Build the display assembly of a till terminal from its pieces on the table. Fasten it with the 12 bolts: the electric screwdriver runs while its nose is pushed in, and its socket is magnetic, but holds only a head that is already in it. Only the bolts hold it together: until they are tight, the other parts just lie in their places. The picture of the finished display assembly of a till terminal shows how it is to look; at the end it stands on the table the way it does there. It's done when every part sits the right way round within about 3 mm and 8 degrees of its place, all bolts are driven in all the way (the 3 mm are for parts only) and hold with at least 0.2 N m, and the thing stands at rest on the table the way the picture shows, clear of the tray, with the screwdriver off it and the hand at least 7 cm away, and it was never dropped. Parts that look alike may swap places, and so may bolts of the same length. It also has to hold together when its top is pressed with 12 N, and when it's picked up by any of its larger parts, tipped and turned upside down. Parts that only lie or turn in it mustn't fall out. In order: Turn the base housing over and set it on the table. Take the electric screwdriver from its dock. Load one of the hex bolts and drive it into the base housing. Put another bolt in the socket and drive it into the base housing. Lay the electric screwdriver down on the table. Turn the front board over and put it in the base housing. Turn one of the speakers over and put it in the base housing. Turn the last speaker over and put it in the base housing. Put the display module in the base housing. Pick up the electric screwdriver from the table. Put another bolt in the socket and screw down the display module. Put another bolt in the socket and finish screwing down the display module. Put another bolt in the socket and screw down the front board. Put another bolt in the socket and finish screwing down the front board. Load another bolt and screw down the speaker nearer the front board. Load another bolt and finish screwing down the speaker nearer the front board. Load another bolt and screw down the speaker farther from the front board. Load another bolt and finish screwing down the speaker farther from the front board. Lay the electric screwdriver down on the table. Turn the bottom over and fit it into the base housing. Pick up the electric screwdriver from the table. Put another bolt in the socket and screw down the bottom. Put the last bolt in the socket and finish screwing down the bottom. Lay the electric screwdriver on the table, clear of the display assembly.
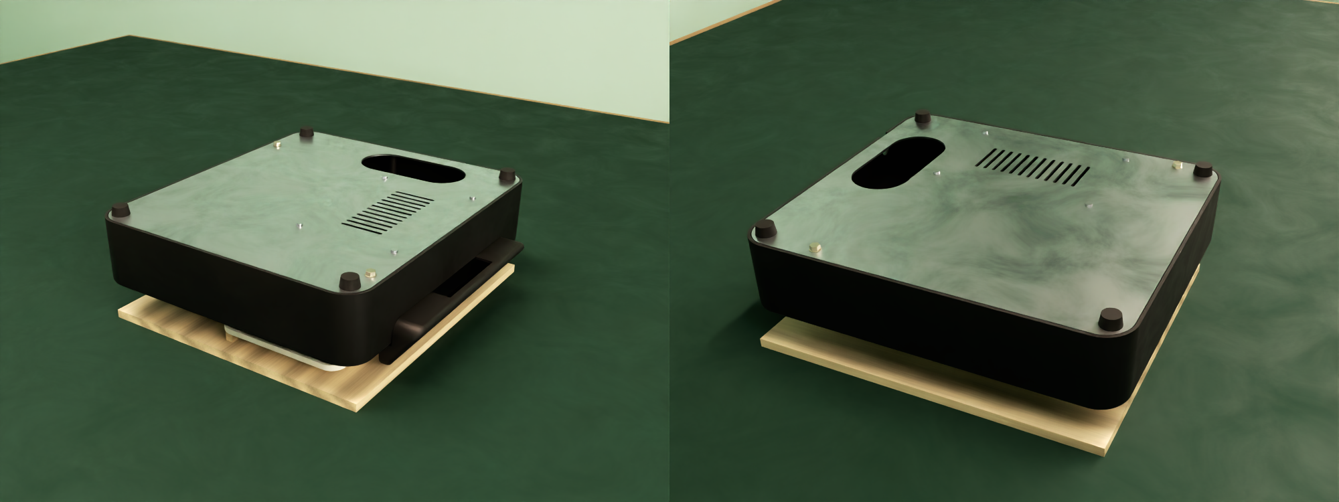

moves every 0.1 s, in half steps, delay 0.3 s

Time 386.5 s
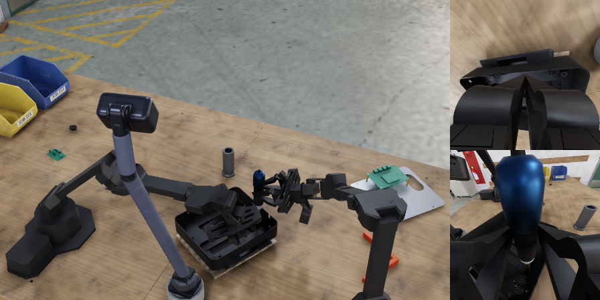C540 R517781544411529536537500593029 L501802511507598521410515460000

R496480500
R496480498
hold
hold
R498480498
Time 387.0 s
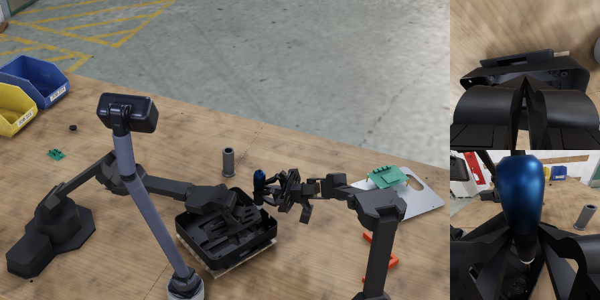C540 R517781544411529535537500593029 L501802511507598521410515460000

hold
hold
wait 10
R498476498
R498462500508500503500
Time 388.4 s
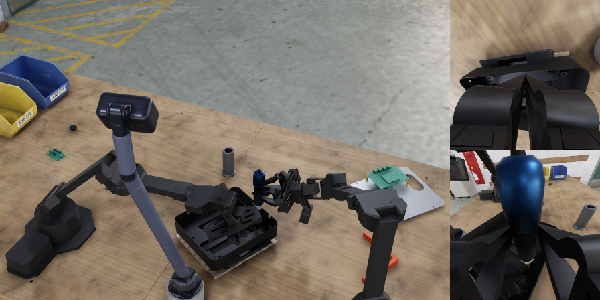C540 R517781544411529536537500593029 L501802511507598521410515460000

R496446500510500503500
R492432497
R488426495512500505500
R491442493
R495460493
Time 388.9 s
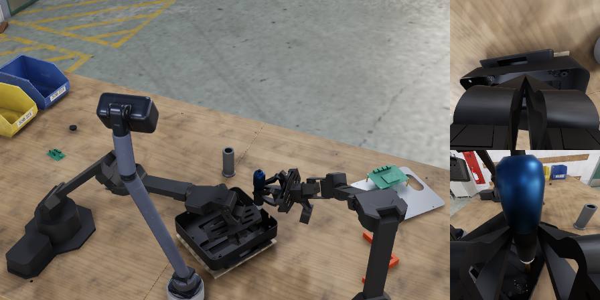C540 R517780543411530535537501593029 L501802511507598521410515460000

R498470498510500503500
hold
hold
hold
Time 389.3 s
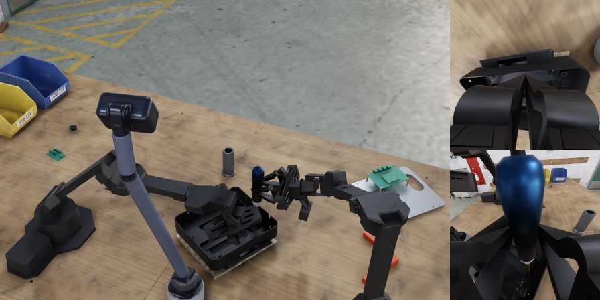C540 R516776542411529535537499593029 L501802511507598521410515460000

hold
hold
hold
hold
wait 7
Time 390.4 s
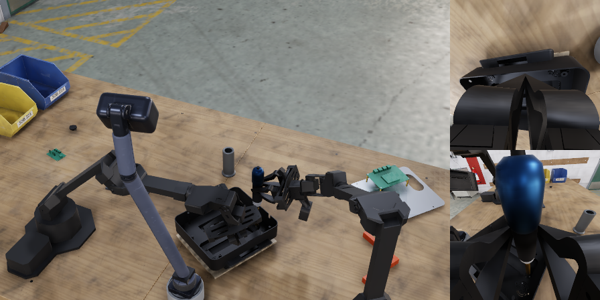C540 R516777542411529535537499593029 L501802511507598521410515460000

hold
hold
hold
hold
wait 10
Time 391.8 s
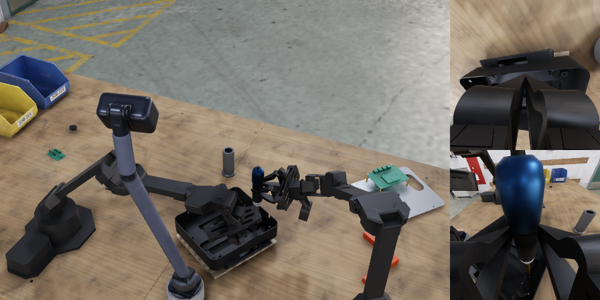C540 R516777542411529535537499593029 L501802511507598521410515460000

hold
hold
hold
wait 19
R500478500
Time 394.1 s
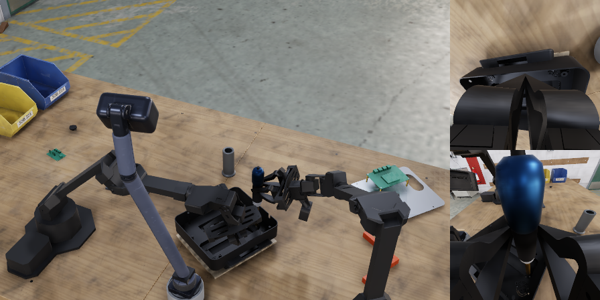C540 R516777542411529535537499593029 L501802511507598521410515460000

R504492500
R506502501
R506504503
R506502505
R504496504
R504494504
